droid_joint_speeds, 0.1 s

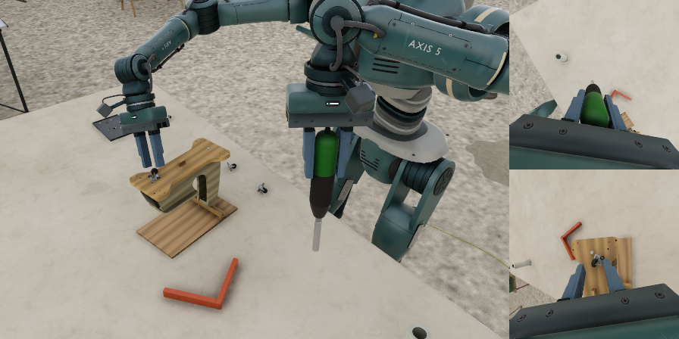R joints 84 39 -91 70 -72 64 6, 593 -178 218, 12 44 -89, 35 -86 -38, 34. L joints 111 43 -91 86 97 -106 97, 510 264 424, 7 12 -99, 82 -58 -1, 34. Torso joints 449. Base. Camera 896 612 800, -48 -64 -60, -80 60 0

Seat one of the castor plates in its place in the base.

[0.38, -0.65, -0.47, -0.37, -0.40, 0.66, 1.41, 0.69, 0.00, 0.00, 0.00, 0.00, 0.00, 0.00, 0.00, 1.00, 0.000, 0.000, 0.000, 0.00]
